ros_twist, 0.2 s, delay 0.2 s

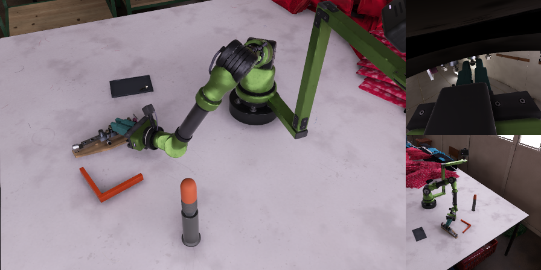R 453 -17 62, 60 -79 -13, 79 61 0, 11. Camera 510 875 858, -25 -67 -70, -93 35 -1

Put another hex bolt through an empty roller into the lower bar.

twist: {linear: {x: 0.001, y: 0.000, z: -0.004}, angular: {x: 0.00, y: 0.00, z: 0.00}}
gripper: {position: 0.008}
